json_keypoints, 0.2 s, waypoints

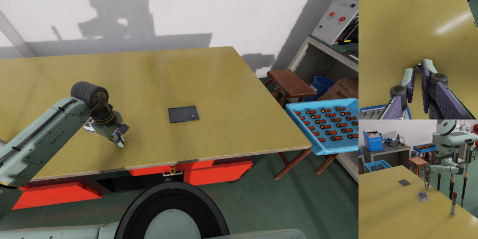R 562 205 36, 0 0 -100, -86 51 -1, 10. Base. Camera 232 -8 546, 63 -7 -77, -11 -99 0
{"arm": {"points": [561.6, 205.1, 155.6, 575.0, 197.3, 35.7, 549.4, 212.4, 35.6]}, "base": [0.0, 0.0, 0.000]}

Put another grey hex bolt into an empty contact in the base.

{"arm": {"points": [561.4, 205.1, 155.3, 572.9, 198.4, 35.4, 551.0, 211.4, 35.2]}}
